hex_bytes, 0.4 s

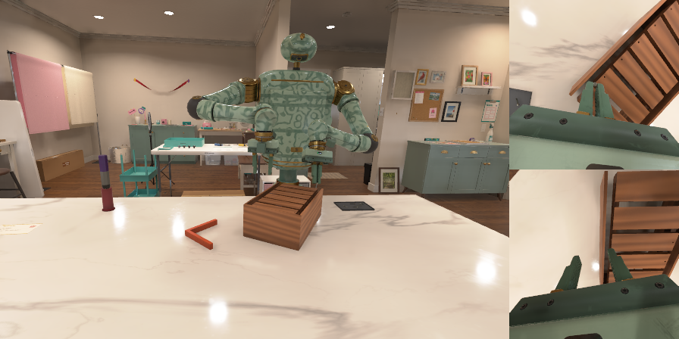R 36 230 968, 0 100 0, 97 0 -24, 48. L 248 263 965, -5 92 -39, -99 -10 -12, 6. Base. Camera 417, 1 23 97, 100 -2 0

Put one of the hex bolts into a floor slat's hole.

80080080080080080091085A8E98C58A19718E2FFF800800800
